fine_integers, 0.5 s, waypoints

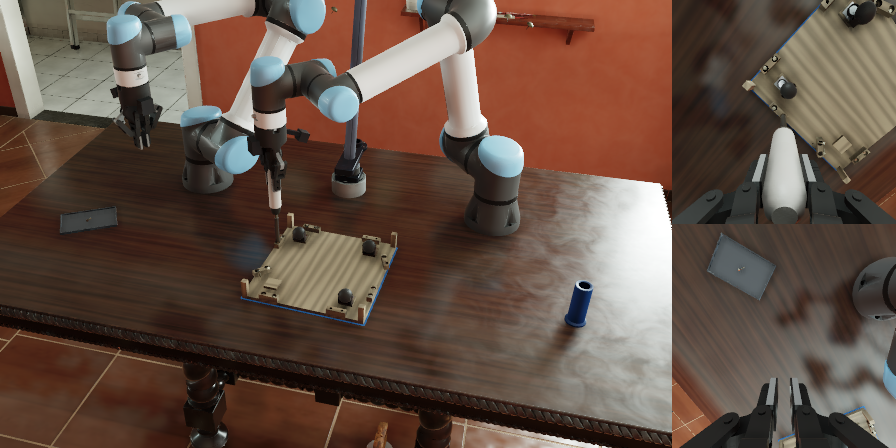R 338 -450 276, 0 0 -100, -87 50 0, 11. L 340 -109 212, 1 1 -100, 75 66 1, 29. Camera 1724 401 1075, -80 -20 -56, -25 97 1
33758,-44968,27602,-15679,27180,-33,1130,34025,-10938,21241,12942,28595,164,2941

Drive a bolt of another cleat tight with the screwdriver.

33757,-44972,27606,-15678,27181,-32,1130,33962,-11066,21084,12928,28568,101,1975
